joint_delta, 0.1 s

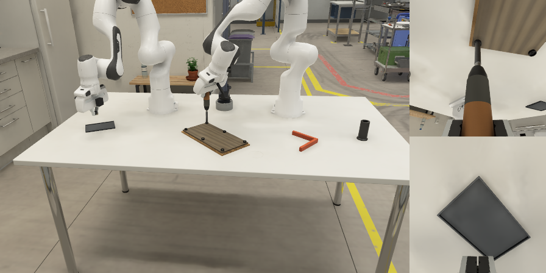R joints -112 16 60 154 -42 23 -88, 345 -631 847, -2 -1 -100, -96 27 1, 2. L joints 35 2 25 146 54 31 -111, 271 -65 932, -27 -39 -88, 82 -57 1, 30. Camera 1842 160 1439, -90 -14 -42, -14 99 -3

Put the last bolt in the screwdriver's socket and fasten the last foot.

R422492666486611579402498 L500504501501504495494470
